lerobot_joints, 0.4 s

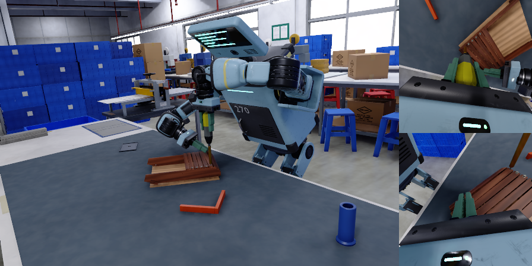R joints 76 38 -60 108 -68 71 -67, 374 -34 81, -44 75 -50, 86 51 0, 4. L joints 138 31 -94 109 106 -89 84, 452 100 222, 1 0 -100, 10 -100 0, 33. Torso joints 363. Base. Camera 1129 1002 513, -56 -79 -27, -80 59 -8
{"right_j1.pos": 76.5, "right_j2.pos": 38.1, "right_j3.pos": -60.3, "right_j4.pos": 108.1, "right_j5.pos": -68.0, "right_j6.pos": 70.6, "right_j7.pos": -67.2, "right_grip.pos": 4, "left_j1.pos": 138.1, "left_j2.pos": 30.5, "left_j3.pos": -94.3, "left_j4.pos": 109.5, "left_j5.pos": 105.9, "left_j6.pos": -89.3, "left_j7.pos": 83.9, "left_grip.pos": 30, "t1.pos": 362.5, "forward.pos": 0.0, "left.pos": 0.0, "turn_left.pos": 0.0}

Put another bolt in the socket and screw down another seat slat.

{"right_j1.pos": 76.5, "right_j2.pos": 38.1, "right_j3.pos": -60.3, "right_j4.pos": 108.1, "right_j5.pos": -68.0, "right_j6.pos": 70.6, "right_j7.pos": -67.2, "right_grip.pos": 6, "left_j1.pos": 137.8, "left_j2.pos": 30.8, "left_j3.pos": -94.4, "left_j4.pos": 109.7, "left_j5.pos": 105.5, "left_j6.pos": -89.1, "left_j7.pos": 83.9, "left_grip.pos": 1, "t1.pos": 362.6, "forward.pos": 0.0, "left.pos": 0.0, "turn_left.pos": 0.0}
